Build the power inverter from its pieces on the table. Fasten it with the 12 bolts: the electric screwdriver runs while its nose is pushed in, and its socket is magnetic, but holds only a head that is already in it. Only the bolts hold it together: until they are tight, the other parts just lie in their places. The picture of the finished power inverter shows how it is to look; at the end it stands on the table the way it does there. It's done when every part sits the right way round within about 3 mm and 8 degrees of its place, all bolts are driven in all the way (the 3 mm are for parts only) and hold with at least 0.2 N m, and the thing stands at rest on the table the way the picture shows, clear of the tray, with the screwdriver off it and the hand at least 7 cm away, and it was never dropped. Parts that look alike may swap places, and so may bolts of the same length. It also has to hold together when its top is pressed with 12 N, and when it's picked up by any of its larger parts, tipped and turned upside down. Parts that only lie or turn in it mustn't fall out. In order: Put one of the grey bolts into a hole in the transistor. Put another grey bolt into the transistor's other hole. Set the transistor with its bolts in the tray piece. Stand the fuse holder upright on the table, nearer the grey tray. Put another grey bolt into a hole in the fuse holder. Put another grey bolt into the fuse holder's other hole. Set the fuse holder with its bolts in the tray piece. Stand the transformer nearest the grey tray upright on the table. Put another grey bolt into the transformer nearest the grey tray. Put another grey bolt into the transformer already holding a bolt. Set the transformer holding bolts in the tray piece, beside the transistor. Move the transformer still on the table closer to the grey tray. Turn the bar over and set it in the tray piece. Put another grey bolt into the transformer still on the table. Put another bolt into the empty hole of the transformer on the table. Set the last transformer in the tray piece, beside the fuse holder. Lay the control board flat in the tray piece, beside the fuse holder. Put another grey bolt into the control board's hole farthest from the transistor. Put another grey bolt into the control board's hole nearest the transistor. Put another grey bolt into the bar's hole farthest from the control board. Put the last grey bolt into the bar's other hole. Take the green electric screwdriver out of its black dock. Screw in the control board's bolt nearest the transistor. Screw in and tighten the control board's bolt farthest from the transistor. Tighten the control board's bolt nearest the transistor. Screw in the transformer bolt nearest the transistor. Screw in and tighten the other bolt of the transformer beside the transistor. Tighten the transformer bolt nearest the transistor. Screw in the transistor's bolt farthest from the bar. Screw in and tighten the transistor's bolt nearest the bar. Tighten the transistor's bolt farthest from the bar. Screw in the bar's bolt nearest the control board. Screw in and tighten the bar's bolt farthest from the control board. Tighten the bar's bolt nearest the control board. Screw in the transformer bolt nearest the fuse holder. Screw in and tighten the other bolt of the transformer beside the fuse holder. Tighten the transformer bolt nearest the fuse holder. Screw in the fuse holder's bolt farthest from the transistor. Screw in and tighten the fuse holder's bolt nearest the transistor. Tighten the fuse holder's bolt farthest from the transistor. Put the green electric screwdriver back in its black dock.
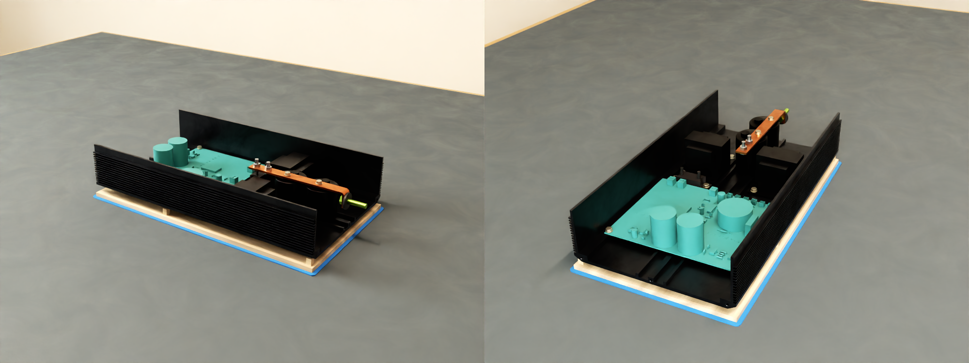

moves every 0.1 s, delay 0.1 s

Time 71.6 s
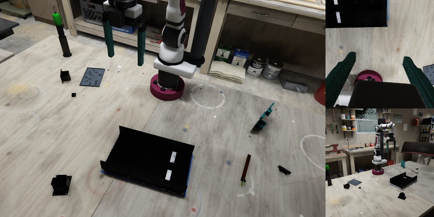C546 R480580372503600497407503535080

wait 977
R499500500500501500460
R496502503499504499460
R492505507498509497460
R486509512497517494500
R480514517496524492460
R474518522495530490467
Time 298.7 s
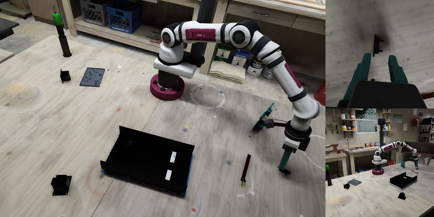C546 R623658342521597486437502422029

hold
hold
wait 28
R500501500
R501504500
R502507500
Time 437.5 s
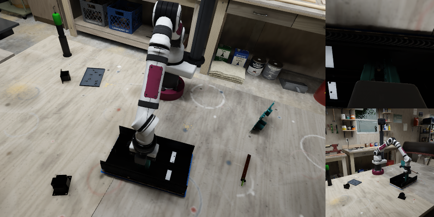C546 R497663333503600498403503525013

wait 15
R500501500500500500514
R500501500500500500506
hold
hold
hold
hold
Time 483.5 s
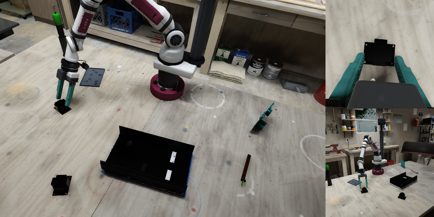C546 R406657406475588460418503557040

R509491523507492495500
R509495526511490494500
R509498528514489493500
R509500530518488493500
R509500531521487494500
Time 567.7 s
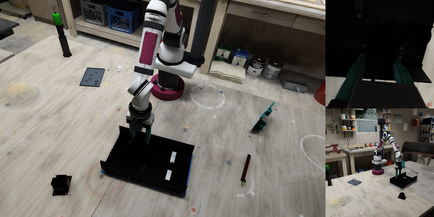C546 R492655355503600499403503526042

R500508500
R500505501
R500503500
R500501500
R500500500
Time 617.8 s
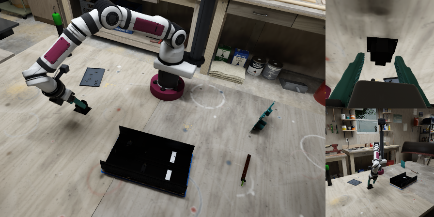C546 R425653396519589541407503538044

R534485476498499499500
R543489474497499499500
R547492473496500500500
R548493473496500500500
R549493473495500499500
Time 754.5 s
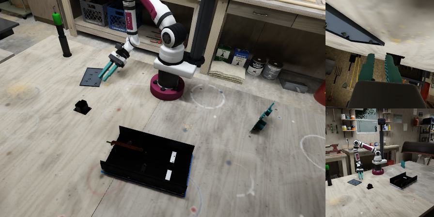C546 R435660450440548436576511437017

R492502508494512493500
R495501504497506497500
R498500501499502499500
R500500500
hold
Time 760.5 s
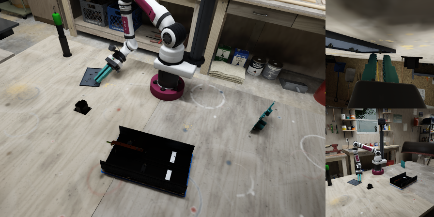C546 R429664448437548439570502429010

R498503498
hold
hold
R500501500500500500490
hold
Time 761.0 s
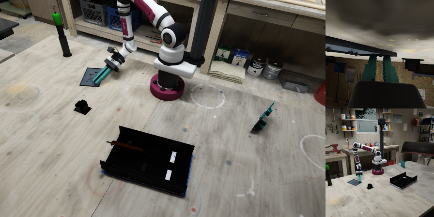C546 R428665448437548439570502429010

R500500500
hold
hold
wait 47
R500497500
R500493499500499500500
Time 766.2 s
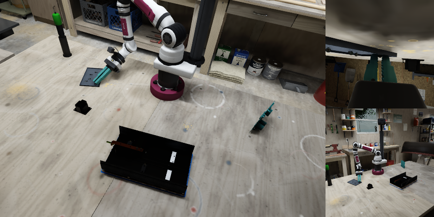C546 R428665448437548439570502429006

R501486496501496500500
R501478493502491500500
R502468488504484499500
R502463483507478499500
R503462480511473499500
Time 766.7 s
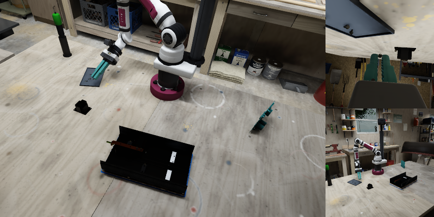C546 R428651443451554431583505445006

R504464478515470498500
R504469478520469498500
R504474479523470499500
R503478479526473500500
R503482479528475502500
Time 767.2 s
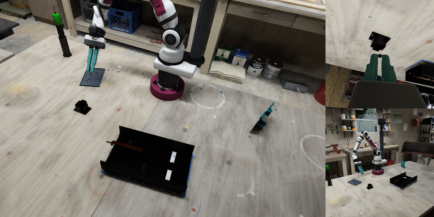C546 R430636431489581442599513499006

R502486479529477504500
R502490479529479506500
R501496478529480508500
R500502477528481510500
R500508476526481513500
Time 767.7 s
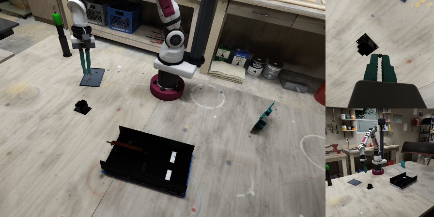C546 R430632418493599490589511544006

R500514476523482514500
R501521475520482514500
R501527475516482514500
R500533475512483512500
R500538475509484510500
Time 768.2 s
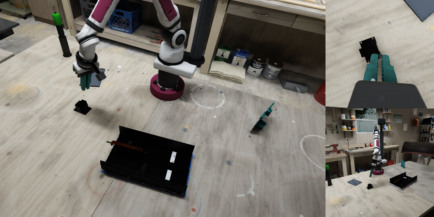C546 R430644404467592519567509574006

R500539478506486508500
R501535482503488505500
R501527489502492503500
R500518494501495501500
R500509498
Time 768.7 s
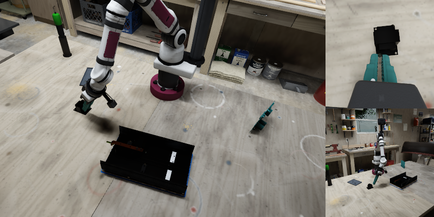C546 R431660395455587518551508586006

hold
hold
hold
hold
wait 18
R499502500
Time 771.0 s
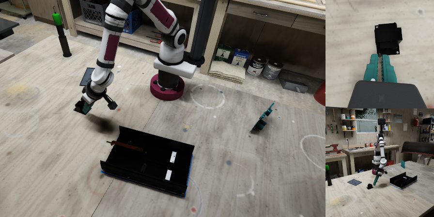C546 R431660395455588518551508586006

R498504500
R497507501
R497508502501500500500
R498508502
R499506501
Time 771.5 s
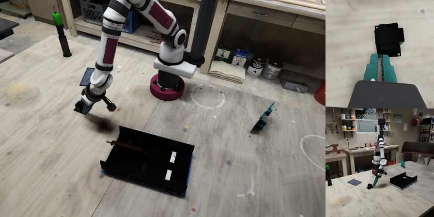C546 R430664396455587519551507586006

R499504500
R500502500
R500502500
hold
hold
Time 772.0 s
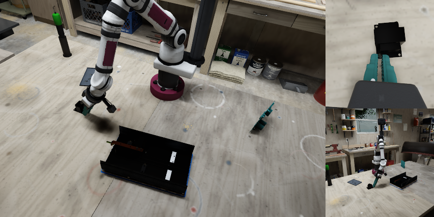C546 R429665396455587519551507586006

hold
R500502499
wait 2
R501502500
hold
R502502500
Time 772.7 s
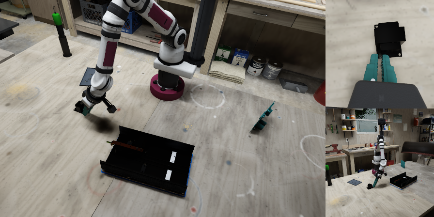C546 R430665395455587519551508586006

hold
R501502499
R500502499
R499501499499500499500
R500500500498500496500
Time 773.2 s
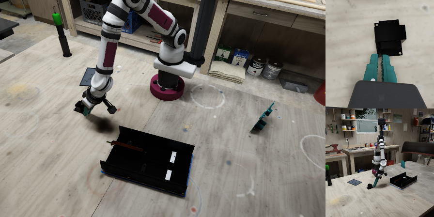C546 R430666395456588519551507586006

R500500501496500493500
R499500501495500492500
R499500501496500493500
R499500501498500496500
R499500500499500499500
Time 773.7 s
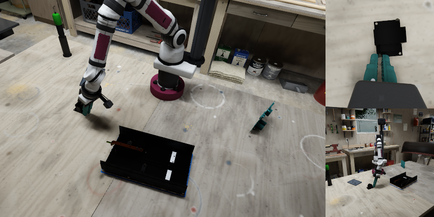C546 R430666395467593512552508585006

hold
hold
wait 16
R499499500500500500514
R499499500500500500504
hold
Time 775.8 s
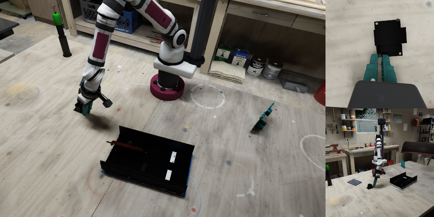C546 R429665395467594512552508585017

hold
hold
hold
hold
hold
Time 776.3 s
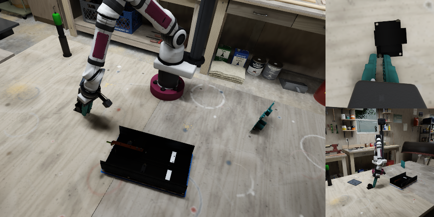C546 R429665395467594512552508585010

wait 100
R500499500
R500496500
R501490500
R501482500500500500540
R500476501499503500540
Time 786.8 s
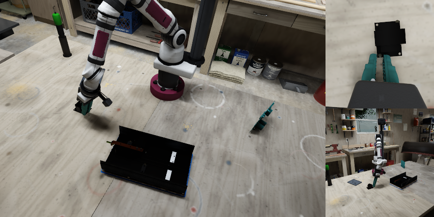C546 R430662395466593512552508585010

R498473502498508499540
R497477503495514498538
R496485504492522497500
R495493505491529497500
R495499506490533496500
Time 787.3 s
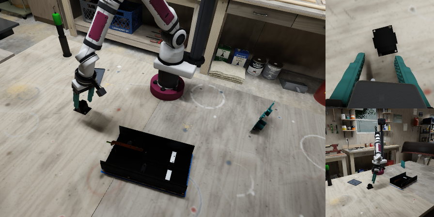C546 R428651397472595511572513568052

R495502507489535495500
R495504507490535495500
R495504506491536495500
R494504506492536494500
R495505506494533494500
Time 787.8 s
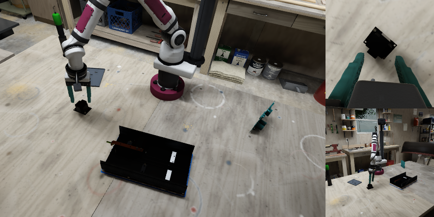C546 R425653401487599506599512507052

R496505506495530495500
R497504504496524496500
R497503503497516497500
R499502502499508498500
R499501501500503500500
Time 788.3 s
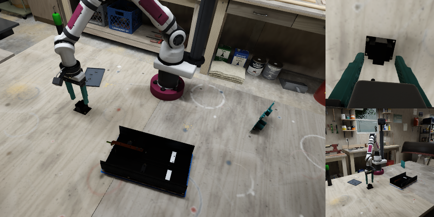C546 R423655404498600502593503463052

hold
hold
hold
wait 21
R501503500
R501507500
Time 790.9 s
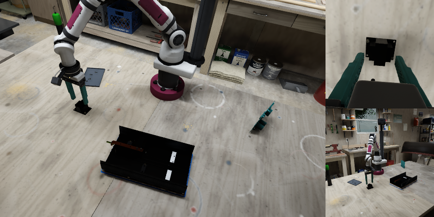C546 R423655404497600502593503462052

R501511500500501500500
R500513500
R500514500
R500513500
R500510500
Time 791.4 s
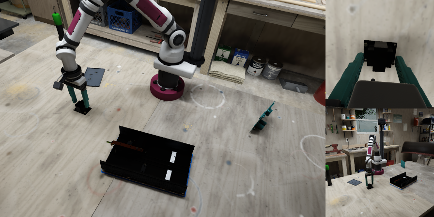C546 R423661404497600502592503462052

R500506500
hold
hold
R500500500500500500482
hold
hold
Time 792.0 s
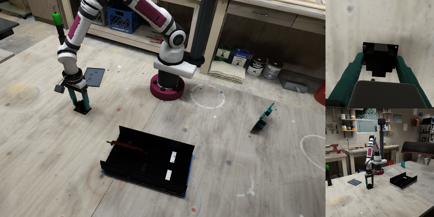C546 R423664404497600502592503462052

hold
hold
hold
hold
R500500500500500500490
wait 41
R500499500
R500496500
R501490499500499500500
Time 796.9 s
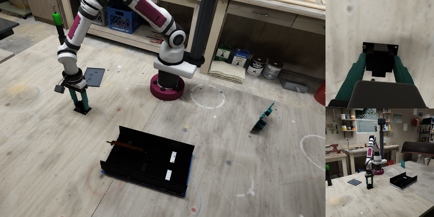C546 R424663404497600502592503462042

R503482496500495500500
R507473492500488500500
R513467485500480499500
R519464479500472499500
R523465475500465500500
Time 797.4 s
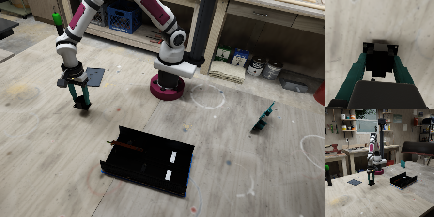C546 R429649398497600502599503489042

R526468472500462500500
R527472471500460499500
R526474471500460499500
R526477471499460499500
R526481471499460499500
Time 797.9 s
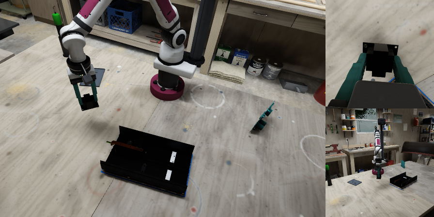C546 R442635382496600499582504557042

R526484471500459499500
R526487471500459499500
R526491471500460499500
R526495471499460499500
R526498471499460499500
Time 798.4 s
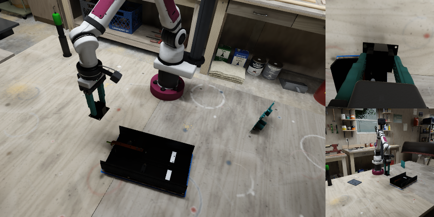C546 R456630366498600498522503598042

R527501471499460500500
R527504470500459500500
R527508470500459499500
R526511471499460499500
R526515471499460499500
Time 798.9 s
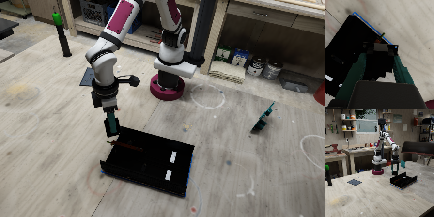C546 R471633351501600497451503587042

R527519471499460500500
R526521472499461500500
R524522474499463500500
R521522478499468499500
R516518484500478499500
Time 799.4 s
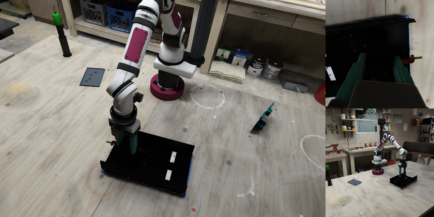C546 R484645338503600498407503537042

R509511490500487500500
R504504495499493500500
hold
hold
R500499500
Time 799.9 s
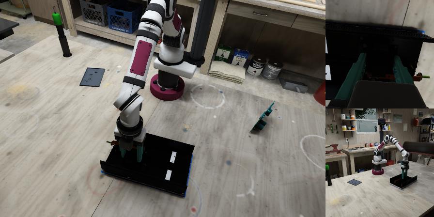C546 R487648335503600498403503525042

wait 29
R500501500
R499503500
R499507500
R500511500
R500514500
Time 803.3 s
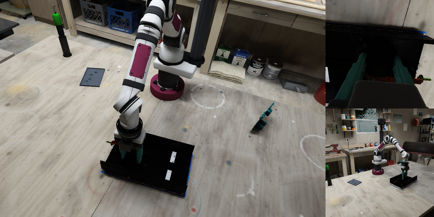C546 R487652335503600498403503525042

R500514500
R500511501
R500508501
R500505500
R500503500
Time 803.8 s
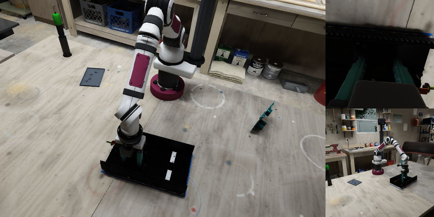C546 R487658335503600498403503525042

R500502500
hold
R500500500
R500500500
R500500499
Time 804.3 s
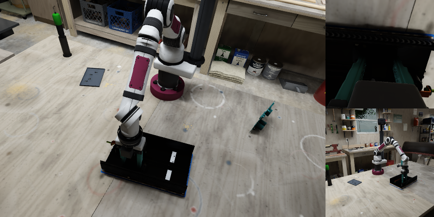C546 R487659335503600498403503525042

R500500499
hold
R500500500
hold
R500500500
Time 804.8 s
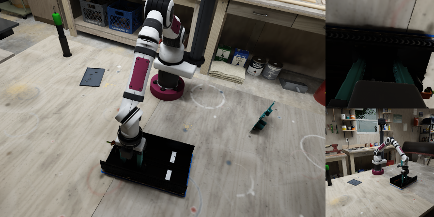C546 R487660335503600498403503525042

hold
hold
hold
hold
hold
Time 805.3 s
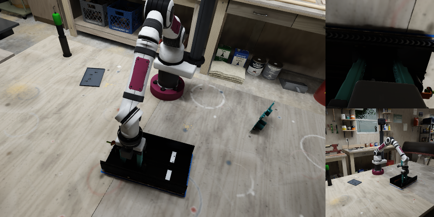C546 R486660335503600498403503525042

hold
hold
hold
hold
hold
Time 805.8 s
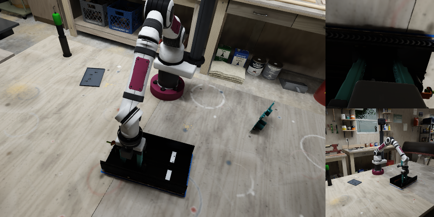C546 R486660335503600498403503525042

hold
hold
hold
hold
hold
